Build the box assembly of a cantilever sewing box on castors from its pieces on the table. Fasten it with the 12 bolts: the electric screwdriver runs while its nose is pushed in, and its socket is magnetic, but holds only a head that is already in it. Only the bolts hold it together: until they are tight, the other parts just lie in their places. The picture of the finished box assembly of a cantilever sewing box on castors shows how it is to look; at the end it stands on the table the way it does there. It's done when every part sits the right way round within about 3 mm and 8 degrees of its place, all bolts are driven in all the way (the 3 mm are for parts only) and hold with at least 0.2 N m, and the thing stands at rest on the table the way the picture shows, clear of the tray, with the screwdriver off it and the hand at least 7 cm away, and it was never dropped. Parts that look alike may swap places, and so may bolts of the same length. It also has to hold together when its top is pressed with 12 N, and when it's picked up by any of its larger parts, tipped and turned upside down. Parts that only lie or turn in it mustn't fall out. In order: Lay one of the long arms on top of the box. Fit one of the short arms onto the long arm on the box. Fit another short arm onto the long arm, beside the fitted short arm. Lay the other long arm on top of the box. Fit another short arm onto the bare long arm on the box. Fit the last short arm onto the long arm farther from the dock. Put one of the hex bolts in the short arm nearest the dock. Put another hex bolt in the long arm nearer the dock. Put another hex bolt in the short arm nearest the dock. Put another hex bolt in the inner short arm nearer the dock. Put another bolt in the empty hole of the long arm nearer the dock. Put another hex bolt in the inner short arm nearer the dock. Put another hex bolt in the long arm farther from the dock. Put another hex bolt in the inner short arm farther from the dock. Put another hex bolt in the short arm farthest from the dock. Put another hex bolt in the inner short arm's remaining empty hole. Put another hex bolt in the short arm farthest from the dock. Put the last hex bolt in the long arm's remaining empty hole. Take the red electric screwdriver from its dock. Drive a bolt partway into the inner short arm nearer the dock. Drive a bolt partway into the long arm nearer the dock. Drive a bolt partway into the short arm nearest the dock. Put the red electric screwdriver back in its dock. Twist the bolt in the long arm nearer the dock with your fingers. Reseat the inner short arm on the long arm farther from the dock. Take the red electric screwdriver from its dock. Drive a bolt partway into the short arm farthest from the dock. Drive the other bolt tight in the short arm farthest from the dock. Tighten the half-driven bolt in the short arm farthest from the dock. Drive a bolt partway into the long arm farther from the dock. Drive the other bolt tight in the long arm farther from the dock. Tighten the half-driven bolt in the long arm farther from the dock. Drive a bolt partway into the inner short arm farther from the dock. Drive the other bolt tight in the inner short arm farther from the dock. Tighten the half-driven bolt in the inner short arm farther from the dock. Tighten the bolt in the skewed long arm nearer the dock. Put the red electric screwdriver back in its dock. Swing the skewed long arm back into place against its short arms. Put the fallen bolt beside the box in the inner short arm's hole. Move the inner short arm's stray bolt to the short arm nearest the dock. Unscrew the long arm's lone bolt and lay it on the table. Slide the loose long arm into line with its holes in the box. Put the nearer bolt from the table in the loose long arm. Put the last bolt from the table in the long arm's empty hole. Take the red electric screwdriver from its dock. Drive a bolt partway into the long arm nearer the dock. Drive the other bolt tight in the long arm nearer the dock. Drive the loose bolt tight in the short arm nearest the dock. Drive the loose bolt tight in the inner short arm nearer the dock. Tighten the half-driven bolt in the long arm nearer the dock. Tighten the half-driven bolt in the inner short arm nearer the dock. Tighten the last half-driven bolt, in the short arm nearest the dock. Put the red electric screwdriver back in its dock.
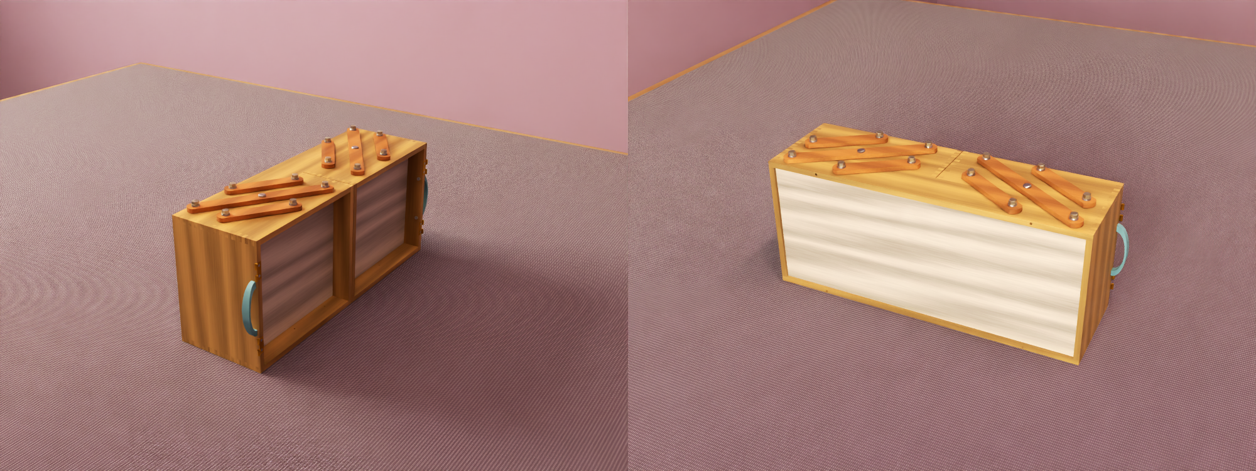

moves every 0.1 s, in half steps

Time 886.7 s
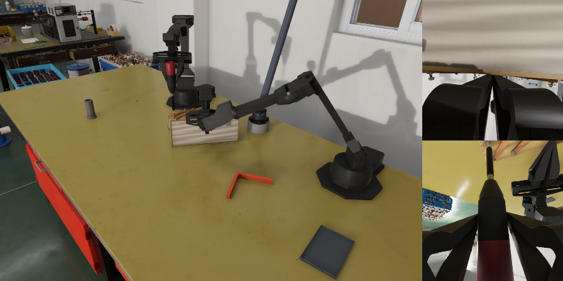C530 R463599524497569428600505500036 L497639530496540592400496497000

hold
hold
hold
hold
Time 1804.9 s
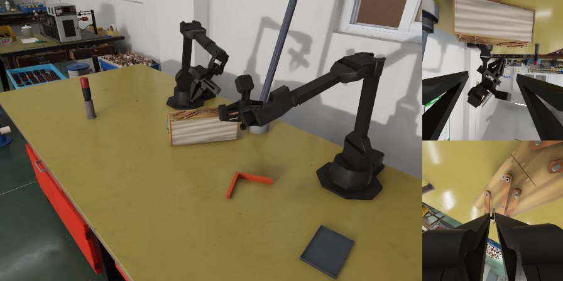C530 R479619533437577490569550447006 L518613491466537586406495466066

R478470514416506531500
R481472513415498523500
R482474512416488517500
R486480511420482512500
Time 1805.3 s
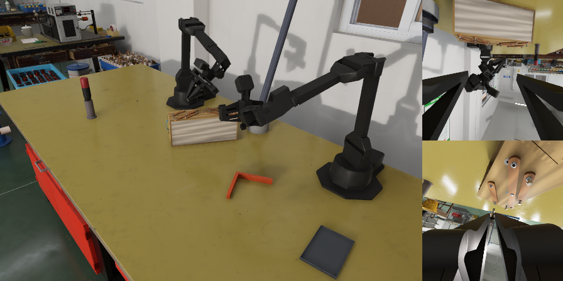C530 R475618535426556463560531426006 L518613491466537586406495466066

R490488509430478506500
R494496508442478503500
R498502505458482501500
R501506503471486500500
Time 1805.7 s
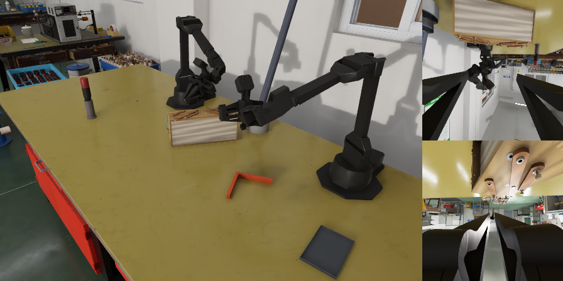C530 R473619536429538441566507425006 L518613491466537586406495466066

R503506499
R505506498491492500500
R505504498
R505502498
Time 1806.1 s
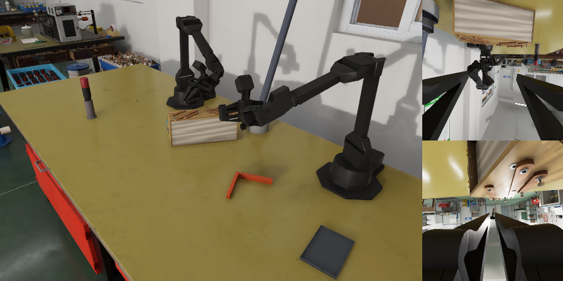C530 R473622536431534436569503427006 L518613491466537586406495466066

hold
hold
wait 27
R505494498
R505498498
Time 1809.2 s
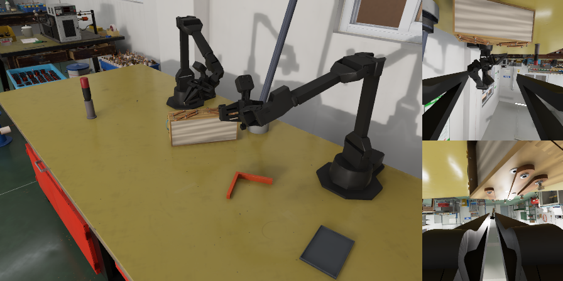C530 R473622536431534436569503428006 L518613491466537586406495466066

R505502498
R505506498
R504508500
R505506498
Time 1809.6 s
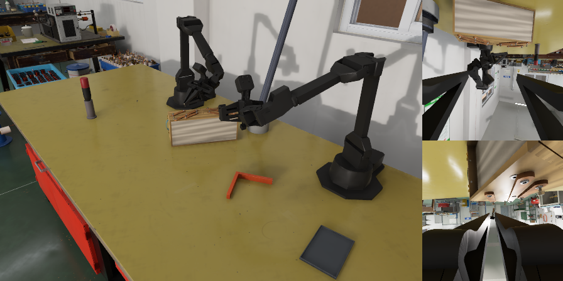C530 R473624536431534436569503428006 L518613491466537586406495466066

hold
hold
hold
hold
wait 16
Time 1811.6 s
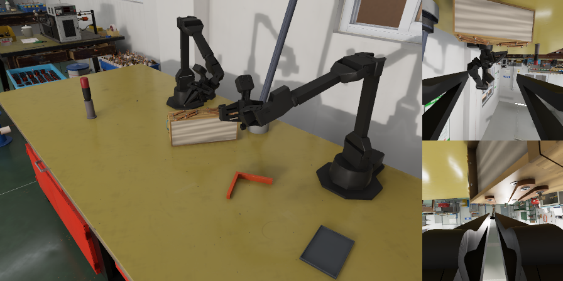C530 R473625536431534436569503428006 L518613491466537586406495466066

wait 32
R503492497497500501500
R500488496499500502500
R498484495504502506500
R496482494509502510500
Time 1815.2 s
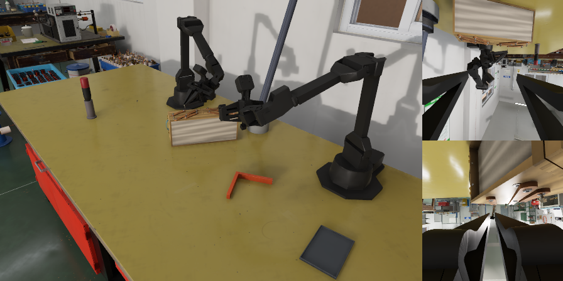C530 R473625537430534437569507428006 L518613491466537586406495466066

R495478491510502513500
R492480492511502514500
R492482492510504513500
R492486492507504510500
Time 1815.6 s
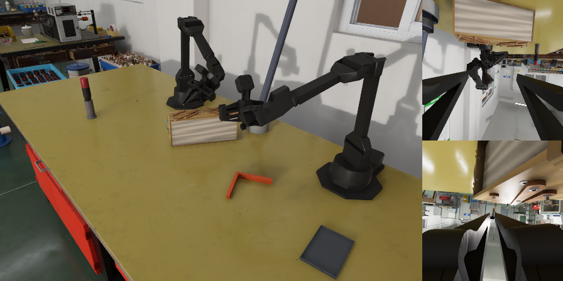C530 R472624536427533440568518429006 L518613491466537586406495466066

R494490493
R497492492499502502500
hold
hold
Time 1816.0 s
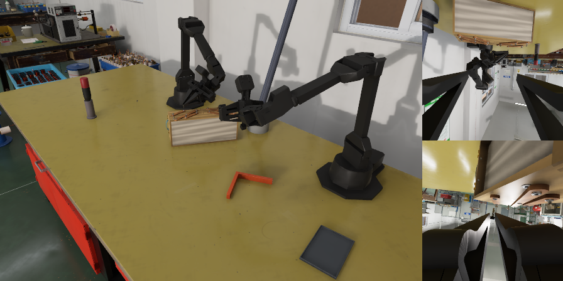C530 R472625536427533441567521429006 L518613491466537586406495466066

hold
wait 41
R501488494497500501500
R504490495499500502500
R506494496501500503500
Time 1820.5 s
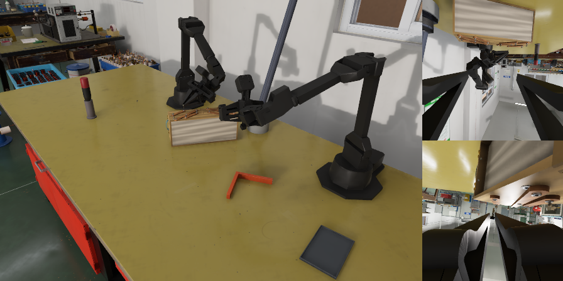C530 R472625536426533441567522429006 L518613491466537586406495466066

R506496496500498504500
R508498497
R508500497
R507502499497498501500
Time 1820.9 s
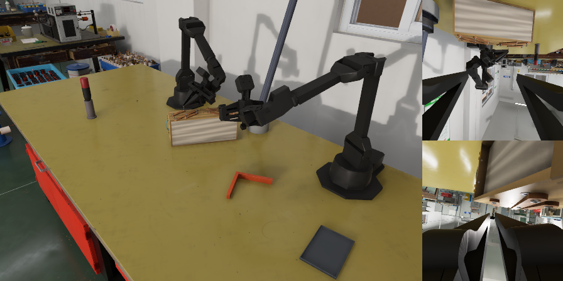C530 R472626536426533441566523429006 L518613491466537586406495466066

R505504498
hold
R503500497
hold
